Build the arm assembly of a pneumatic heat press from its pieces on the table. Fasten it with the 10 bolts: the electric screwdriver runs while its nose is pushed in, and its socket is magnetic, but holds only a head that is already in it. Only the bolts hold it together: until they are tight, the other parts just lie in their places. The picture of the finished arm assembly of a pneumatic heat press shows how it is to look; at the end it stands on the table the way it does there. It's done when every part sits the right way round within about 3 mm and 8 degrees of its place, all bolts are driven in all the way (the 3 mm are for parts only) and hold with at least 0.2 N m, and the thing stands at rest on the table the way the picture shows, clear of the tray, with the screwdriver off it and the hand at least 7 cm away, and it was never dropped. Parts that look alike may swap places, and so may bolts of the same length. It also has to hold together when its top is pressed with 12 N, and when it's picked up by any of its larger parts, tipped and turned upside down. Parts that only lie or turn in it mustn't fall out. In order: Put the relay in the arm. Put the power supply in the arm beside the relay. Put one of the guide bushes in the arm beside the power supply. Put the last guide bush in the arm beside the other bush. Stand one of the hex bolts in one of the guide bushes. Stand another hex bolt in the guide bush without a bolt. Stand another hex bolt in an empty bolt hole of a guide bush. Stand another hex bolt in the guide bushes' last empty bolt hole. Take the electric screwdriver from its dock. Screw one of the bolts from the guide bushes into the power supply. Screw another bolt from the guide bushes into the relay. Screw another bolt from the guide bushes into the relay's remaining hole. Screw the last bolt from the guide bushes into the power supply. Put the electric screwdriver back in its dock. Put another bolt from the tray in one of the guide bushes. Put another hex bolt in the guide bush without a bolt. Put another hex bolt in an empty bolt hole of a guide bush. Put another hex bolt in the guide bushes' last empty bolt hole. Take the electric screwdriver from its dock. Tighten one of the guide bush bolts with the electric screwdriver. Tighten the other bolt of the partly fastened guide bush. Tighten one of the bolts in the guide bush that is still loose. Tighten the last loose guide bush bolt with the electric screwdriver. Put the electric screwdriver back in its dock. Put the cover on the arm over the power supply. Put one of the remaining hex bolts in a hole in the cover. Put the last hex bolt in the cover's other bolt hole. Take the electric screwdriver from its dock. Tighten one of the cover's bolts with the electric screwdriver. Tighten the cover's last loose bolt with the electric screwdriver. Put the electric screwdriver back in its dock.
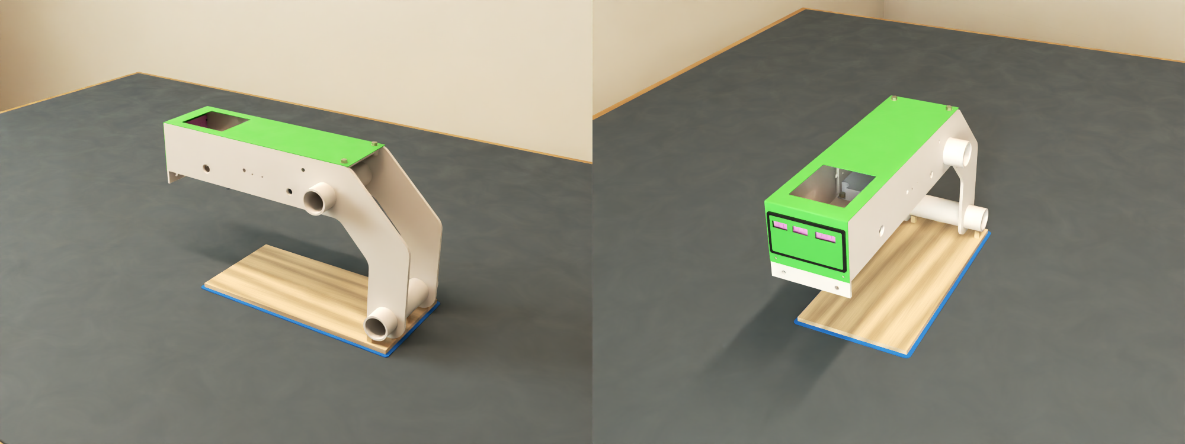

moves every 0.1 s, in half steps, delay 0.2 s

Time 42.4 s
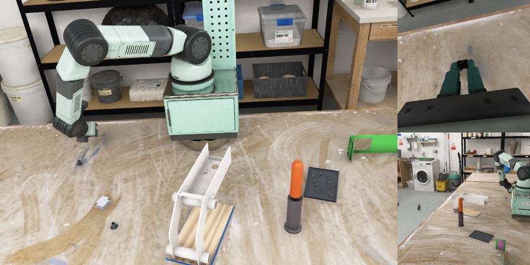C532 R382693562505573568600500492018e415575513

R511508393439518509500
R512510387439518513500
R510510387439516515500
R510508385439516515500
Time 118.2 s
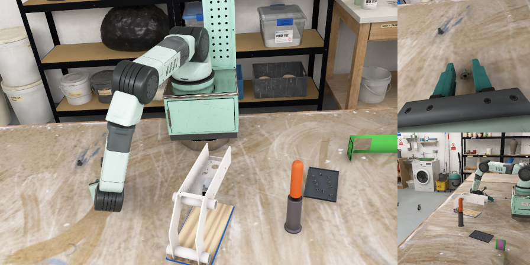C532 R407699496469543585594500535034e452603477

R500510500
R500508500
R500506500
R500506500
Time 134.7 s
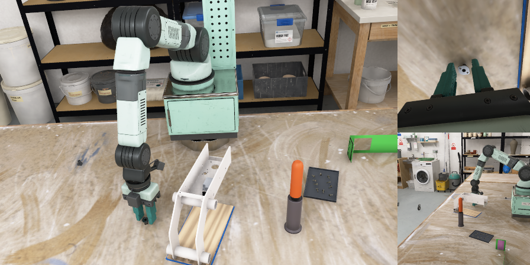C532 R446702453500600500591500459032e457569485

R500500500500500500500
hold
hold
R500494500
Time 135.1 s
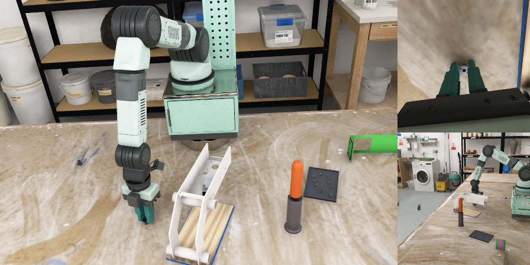C532 R446702453500600500591500459020e457569485

R500484500
R500480500
R500480500
R500486502
hold
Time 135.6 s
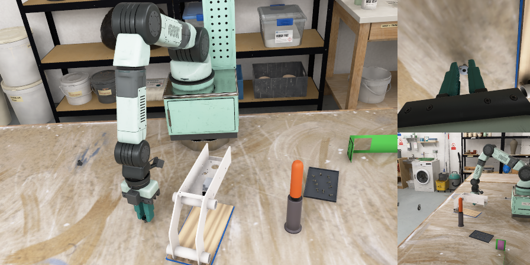C532 R446699453500600500591500459020e457566487

hold
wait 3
R502494500500496500500
R508474499498484500500
R518450502496472498500
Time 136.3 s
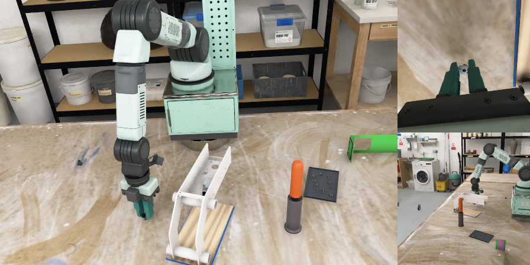C532 R446697453500600500591500459020e458565487

R533428505496460496500
R547414508496452496500
R555412509496450496500
R557416513495452494500
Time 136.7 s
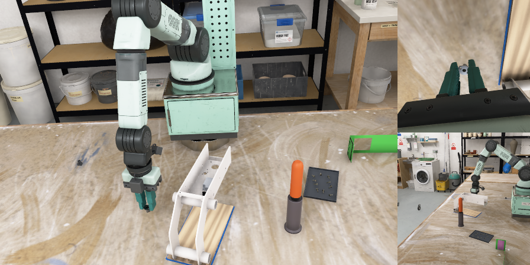C532 R452685454502600497598498482020e459553495

R561418511497450494500
R563422511497450494500
R569420512497448494500
R572424516497446494500
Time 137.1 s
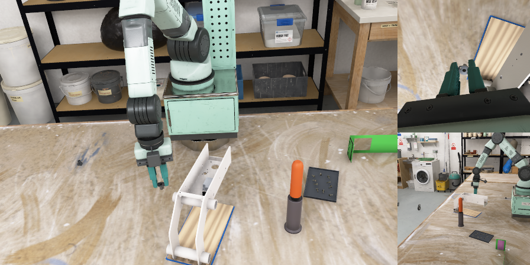C532 R465667456507600496598494520020e461540507

R574426516499444492500
R574434516499442492500
R574446516499440492500
R572464518501440492500
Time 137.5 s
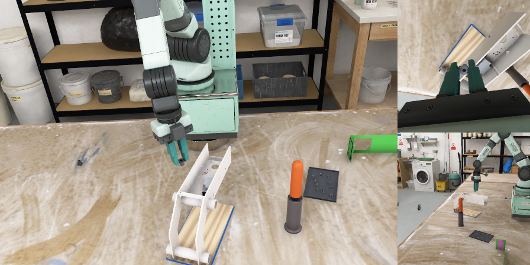C532 R480650459512599498582491557020e464533517

R566494516503442492500
R553524513503446492500
R535554509501460494500
R521572506500474496500
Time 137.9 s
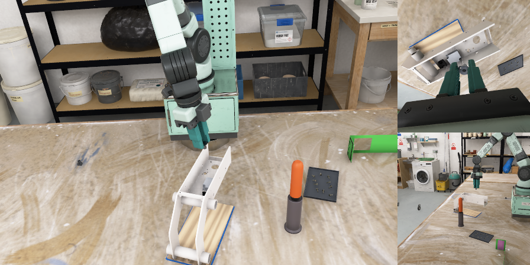C532 R495645463517598505549487586020e464534515

R510570503500488498500
R504558502
R502550502
R502542502
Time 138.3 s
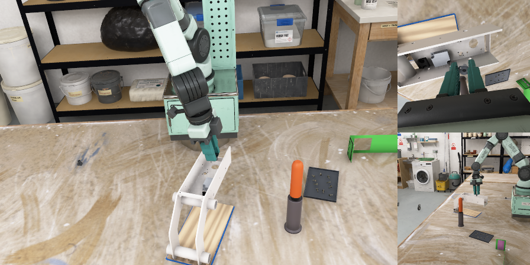C532 R499659464519598509533485593020e462542505

R502528502
R500518502
R500508500
R500504500
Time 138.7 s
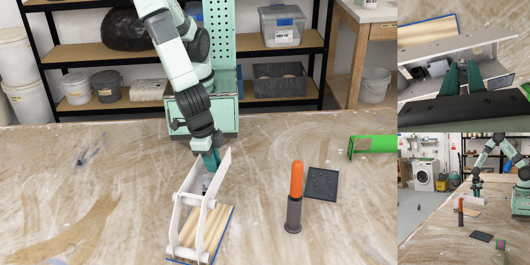C532 R499667464519598509533485593020e462545501

hold
R500502500
hold
hold
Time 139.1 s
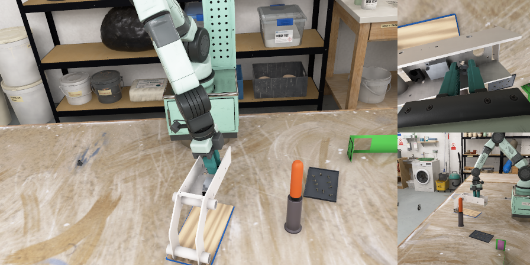C532 R499668464519598509533485593020e463545501

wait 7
R500502500500498500500
R500506500498496500500
R500508502496496500500
R500508502
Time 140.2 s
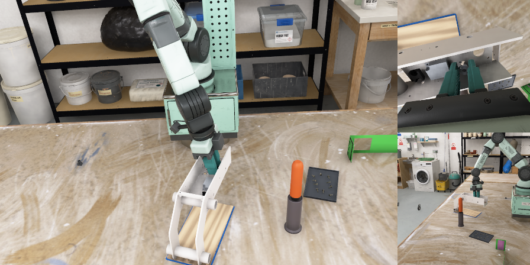C532 R499669464519598508532486594020e463546500

R500506500
R500504500
R500502500
hold
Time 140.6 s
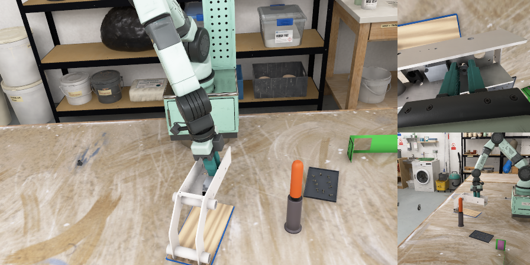C532 R499670465518598507531487594020e463546500

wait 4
R500502498
hold
hold
R500502498
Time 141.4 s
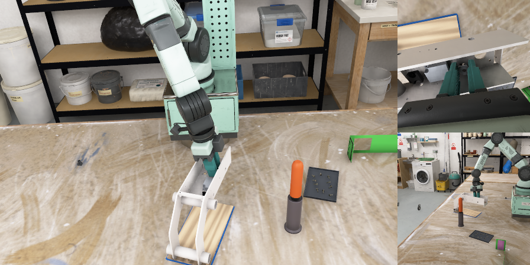C532 R499671464518598507531487594020e463547500

hold
R498504500
R498502500
R500502498500500502500
R500502500499500506500
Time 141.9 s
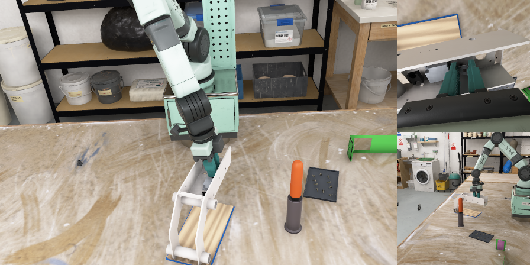C532 R499671464518598507531487594020e463547500

R500500500495500510500
R500500500493500515500
R502500500493500517500
R502502500491500515500
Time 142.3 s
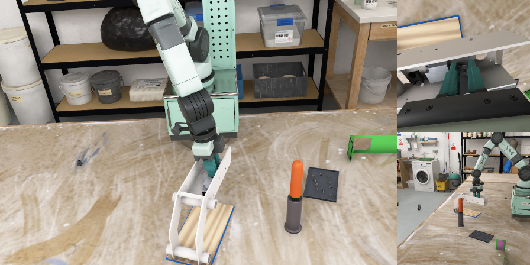C532 R499671464513599505532491594020e469545500

R502502502493500513500
R502502502495500510500
R502500502497500508500
R502500502499500506500
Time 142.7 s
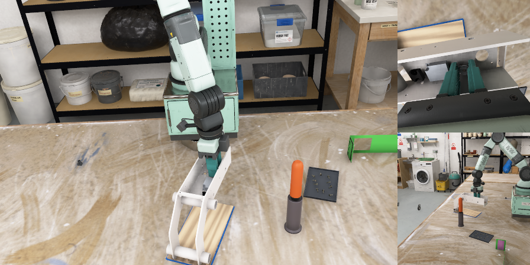C532 R499671464502600500532499595020e479542501

hold
hold
hold
hold
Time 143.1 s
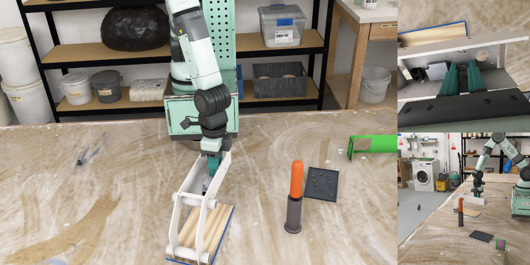C532 R500671464498600499532502595020e482542501

R502502500
R502504500
R502504502
R502504502
R502506500
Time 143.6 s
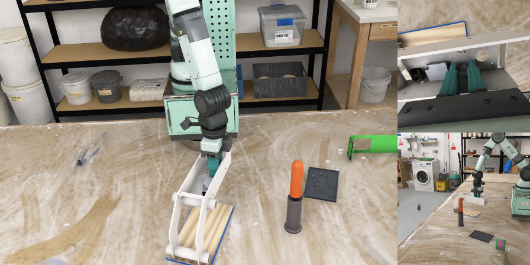C532 R500672464498600499532501595020e482542501

R502506502
R502506502
R502506502
hold
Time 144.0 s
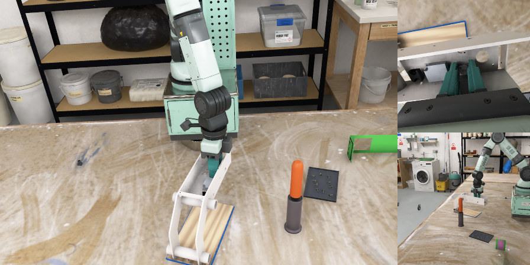C532 R500673464498600499532502595020e482543500

R502502500500500498500
hold
hold
hold
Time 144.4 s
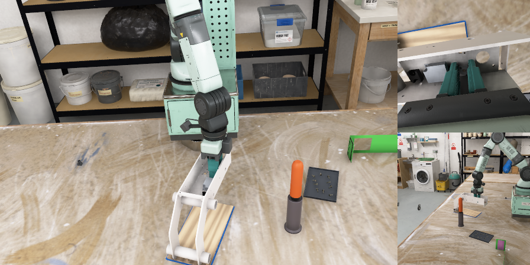C532 R500673464499600499532501595020e482543500

R502502500500500500514
R502502500500500500506
hold
hold
hold
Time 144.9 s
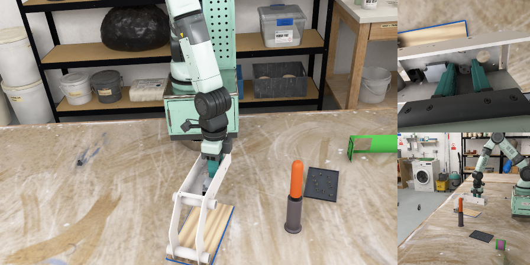C532 R500673465499600499532501595027e482543500

hold
R498498500
R500486500
R500472500
R500466500
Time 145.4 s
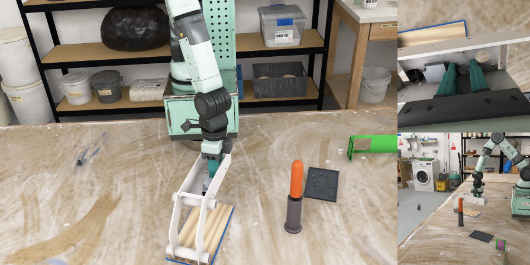C532 R500673465499600499532501595026e482542501

R500468500
R500480500
hold
hold
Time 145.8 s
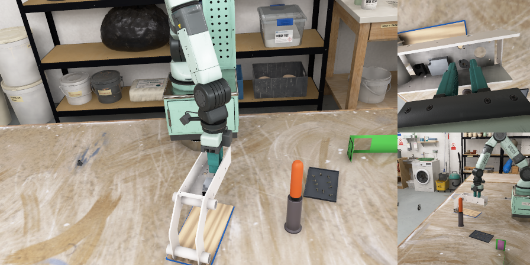C532 R500666465499600499532502595026e481539505

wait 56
R500500500500500500504
R492486501500508498500
R480466502498524496503
R458454506497542494500
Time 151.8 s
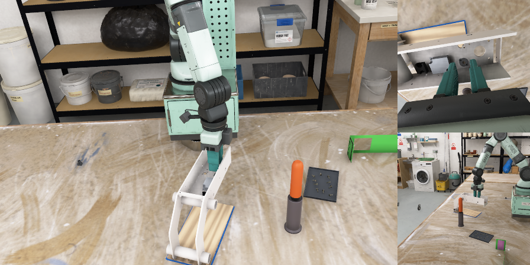C532 R500666465499600499533501595028e480538506

R437456510497554492500
R419468517497560492500
R405480520498562496503
R398492525500560498500
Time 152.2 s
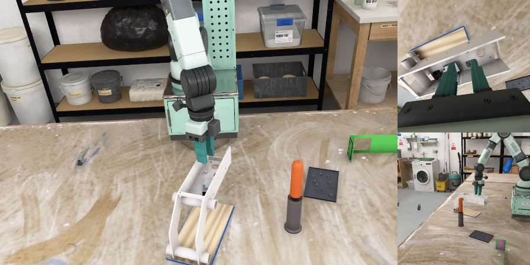C532 R489657466503600497561501579029e473532516

R394502527502558500504
R398510531502554502500
R399514535504554502500
R399518541504552502500
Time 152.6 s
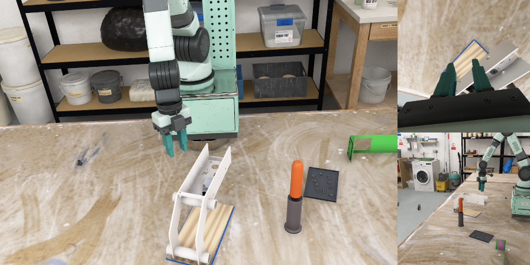C532 R468656472502600495589500545033e467530521

R403520543504548502500
R406522544504548502500
R408522546502548500503
R408524550500548500500
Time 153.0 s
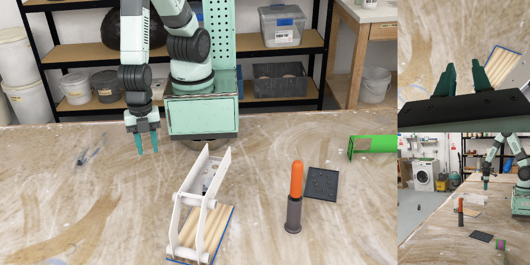C532 R446660481500600498600500508033e459532522

R408526554500548502505
R410528554496548502500
R413530556492548505500
R413532558491548507500
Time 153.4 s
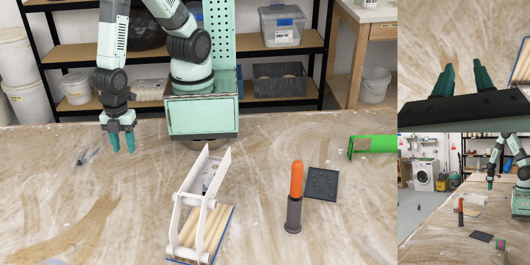C532 R427665491499600498596500473038e449535524

R415532558489548509500
R415534560485550511500
R419536559483550516503
R421538561483550518500
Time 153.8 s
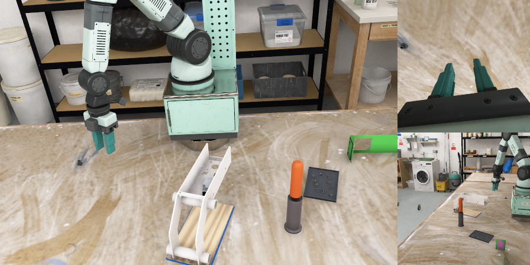C532 R408672504492599491580501440038e435539530

R417540565484552521504
R420542567484552525500
R426542567486554527500
R435544562488556525500
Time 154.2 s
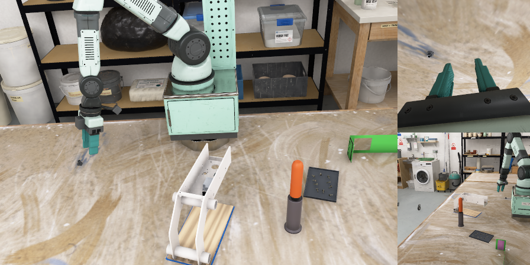C532 R390680517474596485552501414042e421547540

R445548555492556525500
R461550542496546518500
R482550522499528510505
R493540509500512504500
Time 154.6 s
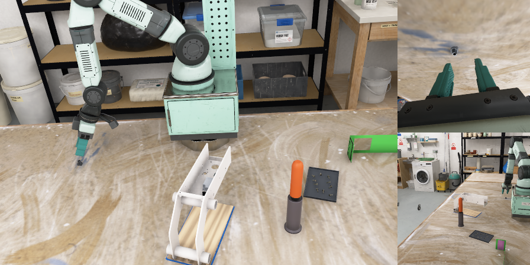C532 R378690530453588493514500401042e411559541

R498526500500504502500
R500512498500500502496
R502508498500500500500
R500504500
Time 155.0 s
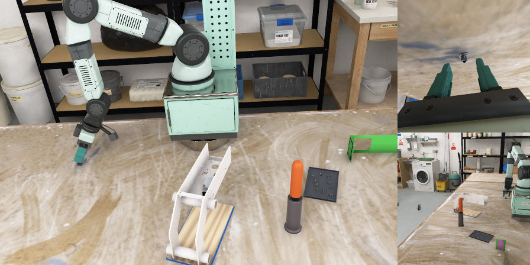C532 R376698532450587498505500400047e407566539

hold
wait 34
R500500500500500500481
R502502500500496500500
R502504500500492500500
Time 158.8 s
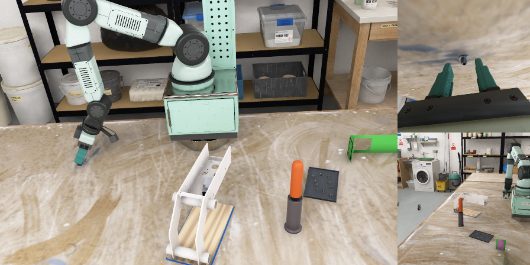C532 R376698532450587498505500400043e407566539

R502506500
R502508500500498500500
R502510500
R500512500
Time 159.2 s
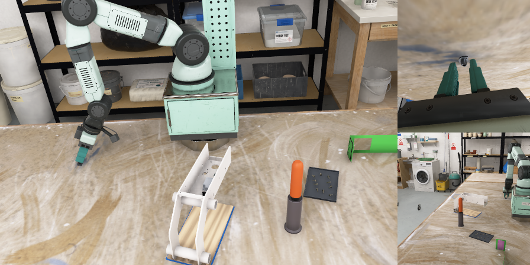C532 R376699532450587496508500400024e406567540

R500512500
R500510500
R500508500
R500506500
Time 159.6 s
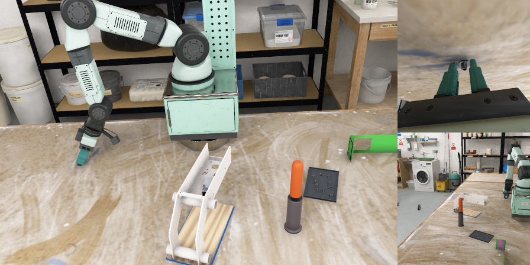C532 R376702532450587496509500400024e405570540

R500506500
R500504500
R500504500
R500506500
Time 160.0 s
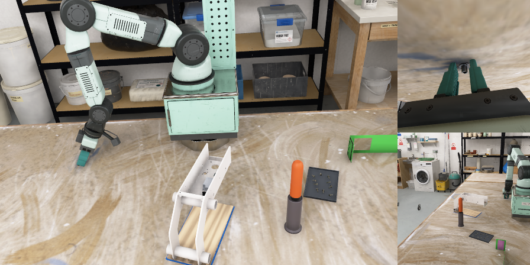C532 R377703532450587496509500400024e404571539

R500500500
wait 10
R500500500500500500476
hold
hold
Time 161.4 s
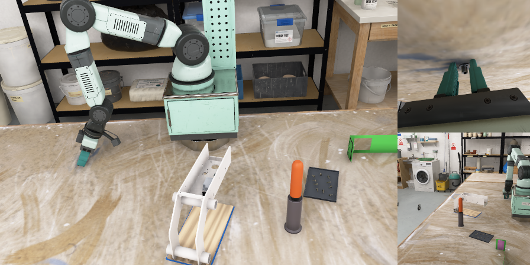C532 R377703532450587496509500400024e404571539

hold
hold
R500494500
R500486500
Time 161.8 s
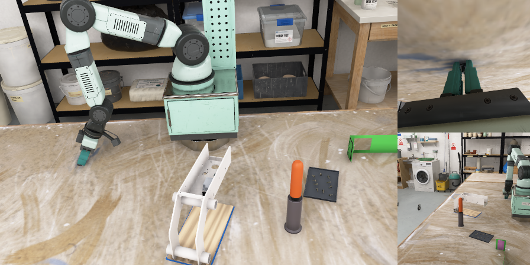C532 R377703532450587496509500400011e404571539

R500480500
R500480500
R500486500
R500494500
